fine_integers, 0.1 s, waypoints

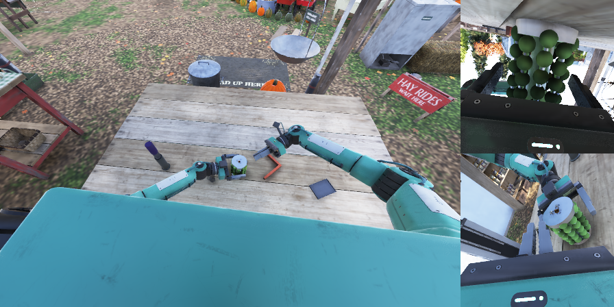R 502 -69 168, -49 82 -30, 80 29 -52, 6. L 497 4 71, 34 -92 -18, 94 35 0, 110. Base. Camera 123 8 786, 52 6 -85, 12 -99 0
50237,-6885,16826,-13586,-13074,-3170,614,49705,368,7089,10476,15084,-8770,10972,0,0,0

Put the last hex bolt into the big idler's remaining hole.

51303,-2920,17458,-10058,-14663,-6366,22,49780,326,7123,10494,15086,-8758,11000,1,-1,-1
